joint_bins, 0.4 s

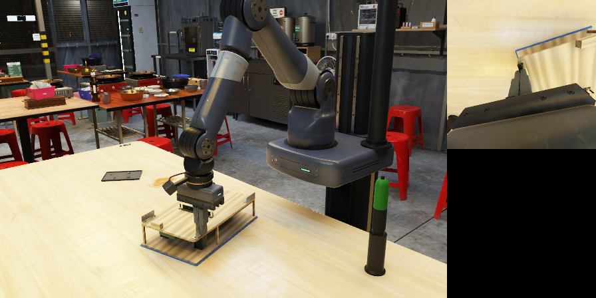R joints -6 58 88 -1 35 -12, 510 46 846, -1 -1 -100, 32 -95 1, 0. Torso joints 588. Base. Camera 1016 822 1332, -57 -77 -29, -79 61 -3

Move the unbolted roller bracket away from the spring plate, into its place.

127 125 128 128 131 129 55 128 128 128 128
